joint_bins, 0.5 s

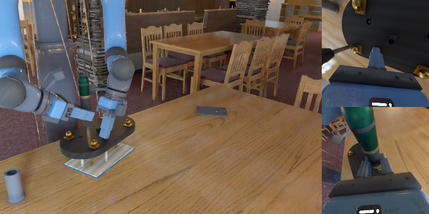R joints 11 19 82 64 -108 94, 527 -110 218, -5 88 -47, 100 5 -1, 30. L joints -24 14 89 17 -91 51, 496 -41 116, 7 -36 -93, -41 84 -35, 0. Torso joints 724. Base. Camera 1291 -403 573, -74 55 -38, 58 81 3

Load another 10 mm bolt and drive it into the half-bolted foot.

128 128 128 128 128 128 0 128 128 128 128 128 128 0 128 128 128 128
